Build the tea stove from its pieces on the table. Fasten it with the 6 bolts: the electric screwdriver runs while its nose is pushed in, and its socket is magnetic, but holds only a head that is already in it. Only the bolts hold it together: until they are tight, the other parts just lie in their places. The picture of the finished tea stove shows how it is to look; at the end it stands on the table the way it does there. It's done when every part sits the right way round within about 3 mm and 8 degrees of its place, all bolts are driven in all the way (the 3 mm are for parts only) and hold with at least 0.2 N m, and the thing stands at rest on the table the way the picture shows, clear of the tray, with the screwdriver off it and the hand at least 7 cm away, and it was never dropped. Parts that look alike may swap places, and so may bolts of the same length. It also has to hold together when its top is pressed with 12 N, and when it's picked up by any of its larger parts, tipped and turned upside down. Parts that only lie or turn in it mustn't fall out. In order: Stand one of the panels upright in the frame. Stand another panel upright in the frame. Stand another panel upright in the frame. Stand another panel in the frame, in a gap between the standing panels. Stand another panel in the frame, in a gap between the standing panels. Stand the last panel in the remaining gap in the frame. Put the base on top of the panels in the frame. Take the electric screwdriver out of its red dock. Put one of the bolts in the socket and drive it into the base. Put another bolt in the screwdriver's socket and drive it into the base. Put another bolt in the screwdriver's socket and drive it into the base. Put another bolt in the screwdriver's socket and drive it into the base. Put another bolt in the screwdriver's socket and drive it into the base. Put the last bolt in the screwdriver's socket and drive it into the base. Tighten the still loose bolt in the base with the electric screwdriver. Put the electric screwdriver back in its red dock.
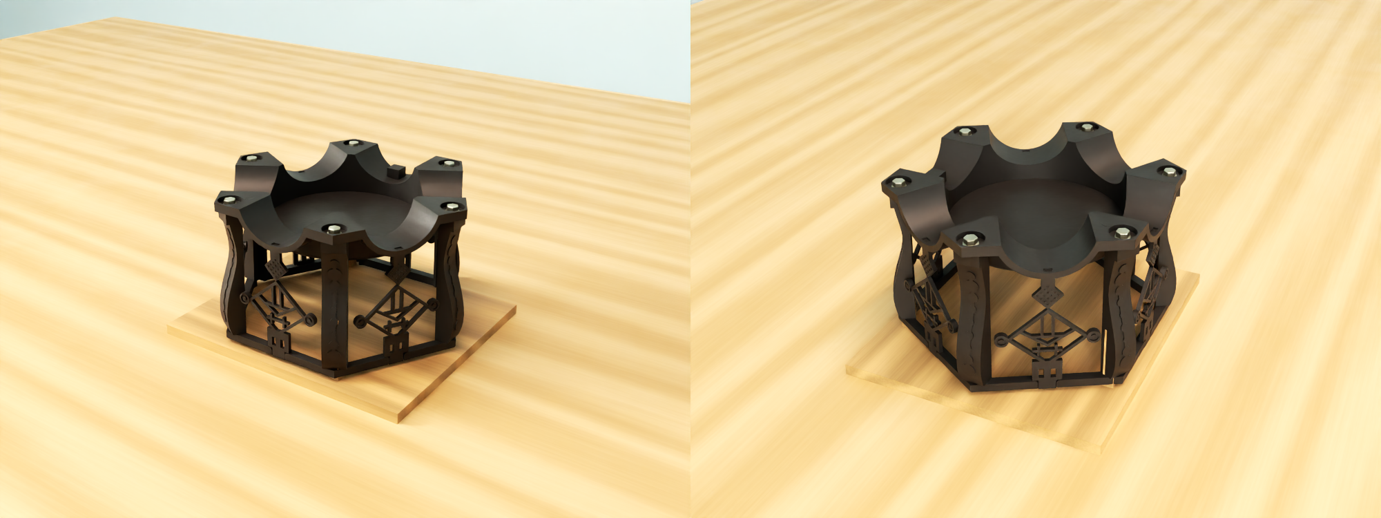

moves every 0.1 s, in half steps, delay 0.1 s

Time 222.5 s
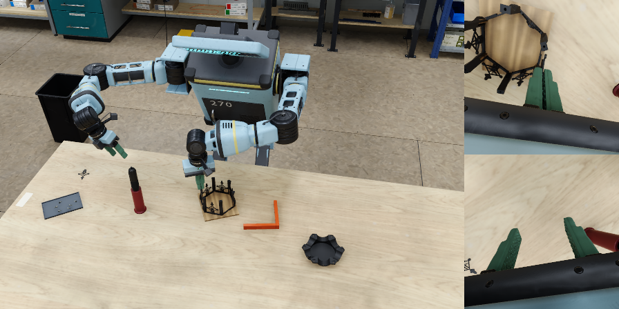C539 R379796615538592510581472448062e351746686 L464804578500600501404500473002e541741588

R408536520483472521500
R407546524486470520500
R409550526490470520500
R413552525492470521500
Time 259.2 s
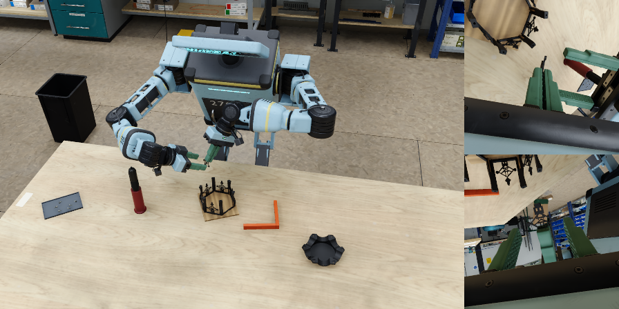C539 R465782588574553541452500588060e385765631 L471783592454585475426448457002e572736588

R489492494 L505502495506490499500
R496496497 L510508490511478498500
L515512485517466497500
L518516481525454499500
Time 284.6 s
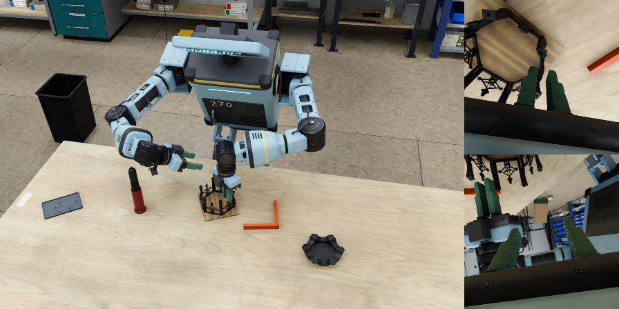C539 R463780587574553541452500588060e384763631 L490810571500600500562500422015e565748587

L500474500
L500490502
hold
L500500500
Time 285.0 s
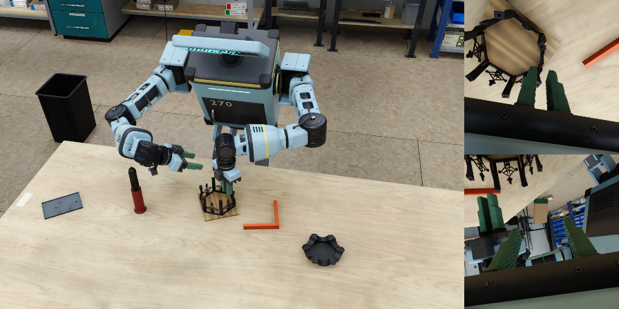C539 R463780587574553541452499588060e385763631 L490804571500600500562500422015e565744587

hold
hold
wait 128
L505500497500504500537
L516502493500510500500
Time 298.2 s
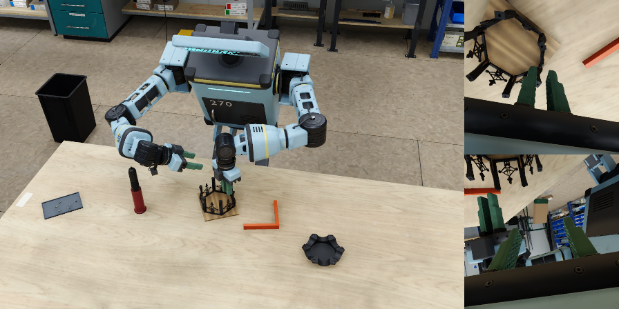C539 R463780587574553541452500588060e384763631 L490804571500600500562500422015e565744587

L537504481500520500500
L558504467500534500500
L574504458500544500500
L581504451500548500500
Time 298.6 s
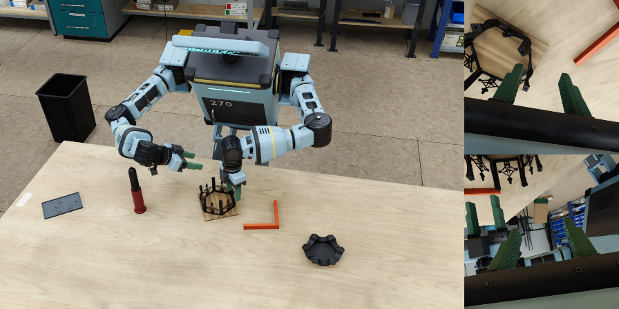C539 R463780587574553541452500588060e384763631 L497804567500600500549500413052e571744588

L586506450500552500500
L590510449500554500500
L590510451500554500500
L587508453500552498500
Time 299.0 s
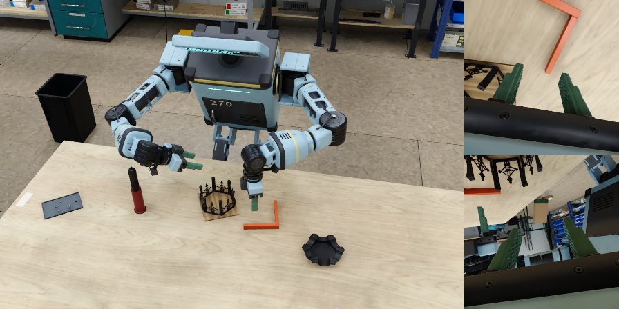C539 R463780587574553541452500588060e384763631 L516806556500600500512501401052e585746591

L586506450500554498500e538496516
L584506450500554500500
L584508448500552500500
L584510448500552500500
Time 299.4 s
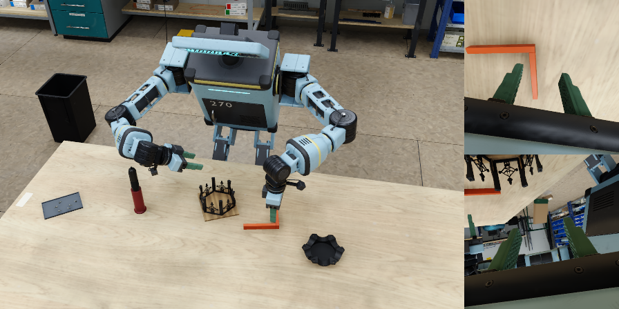C539 R463780587574553541452499588060e384764631 L535808545500600501472501404052e593746595

L586512450500554500500
L588508451498554500500
L588506449498554500500
L590506447500554500500
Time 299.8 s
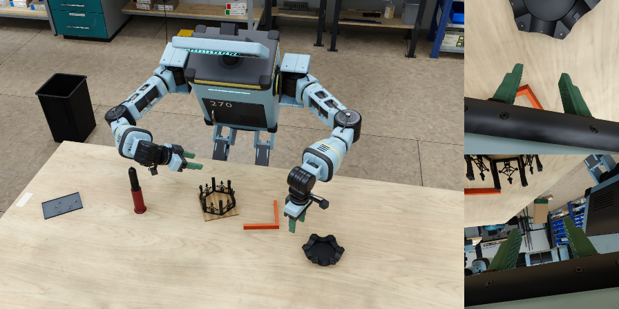C539 R463780587574553541452500588060e384763631 L554810533499600501437500422052e597748597

L583510452500550498500
L569512463498542498500
L546512475498530500500
L524512484498516500500
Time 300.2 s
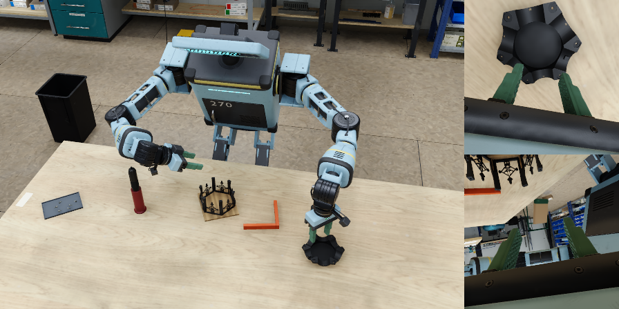C539 R463780587574553541452499588060e384763631 L571812523499600501413500450052e595749596

L507510493
L500504498500502498500
hold
L500500500500500500500
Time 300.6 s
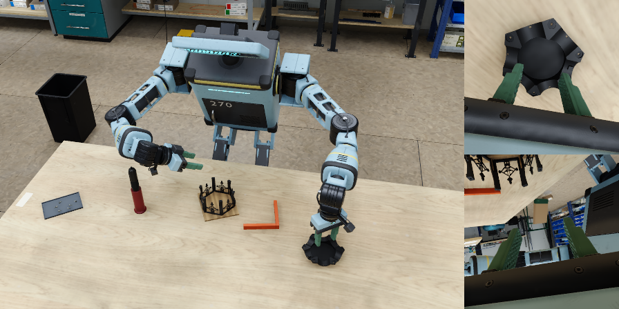C539 R463780587574553541452500588060e384763631 L575814521499600500410500457052e594751595

L500500500
hold
hold
hold
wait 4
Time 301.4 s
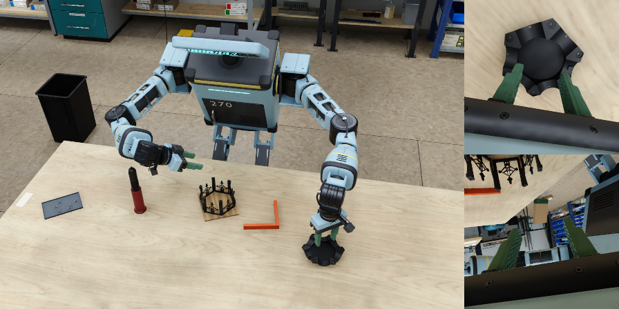C539 R463780587574553541452500588060e384763631 L575813521499600500410500457052e594751595

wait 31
L500506502
L500512502
L500522502
L497530504
L497538504
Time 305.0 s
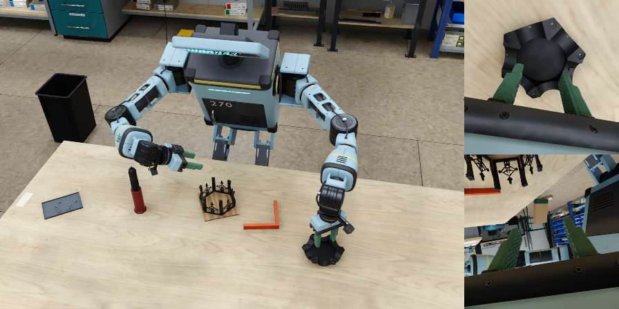C539 R463780587574553541452500588060e384763631 L575816521499600500410500457052e594752595

L499542504498500498500e498510502
L499540504
L500534502
L502528502
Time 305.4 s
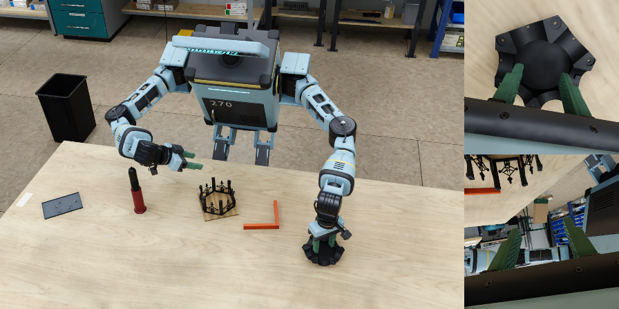C539 R463780587574553541452500588060e384763631 L574824522500600500410500457052e593754595

L500518500
L500510498
L500506498500500500538
hold
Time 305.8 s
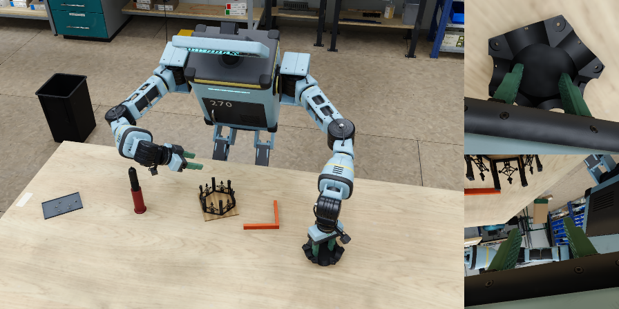C539 R463780587574553541452499588060e384763631 L574829522500600500410500457052e592757595

hold
hold
hold
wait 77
R500500500500500500540
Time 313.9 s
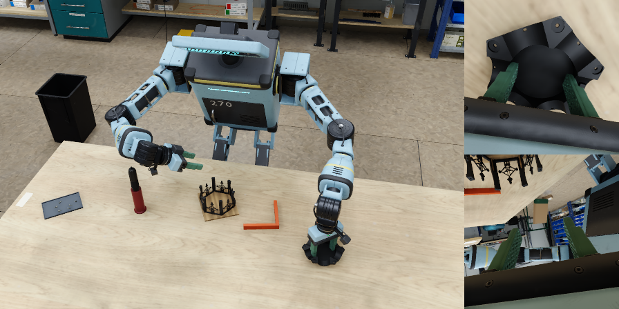C539 R463780587574553541452499588060e384763631 L574829522500600500410500457065e592757595

R500504502500504502540 L500494500
R498510502500512502540 L500486502
R495520505499524506500 L500470502
R494528507500536510500 L498452500
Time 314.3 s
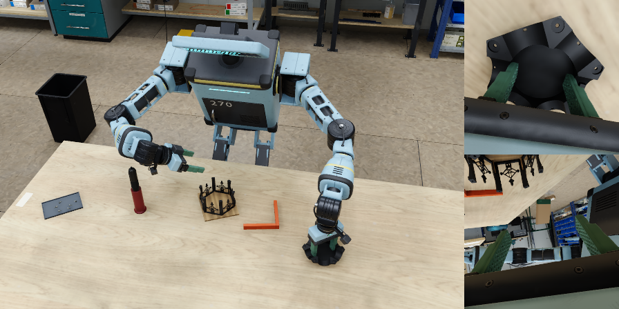C539 R463781587575554538456499590099e383764632 L574829522501600500410500457065e592757595

R492536511502548513500 L487442505500502502500
R489540512502554513500 L475442513
R485540513499558514500 L456444526500502500500
R483540513499558516500e449482559 L437444540500504500500
